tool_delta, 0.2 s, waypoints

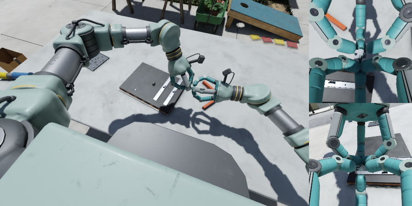R 161 461 354, -93 20 32, 37 67 64, 19, tips 0 -17 133, 15 9 133, -15 9 132. L 142 474 360, 42 82 -39, 10 -47 -88, 1, tips 0 8 132, 7 -5 131, -7 -4 130. Base. Head 20 59. Camera 1379, 0 86 52, 100 0 0

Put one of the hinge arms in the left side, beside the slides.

R500500455500500500511t500494500i505503500m495503500 L500500500500501499499t500499499i497503498m500500499 B500499500 E499500
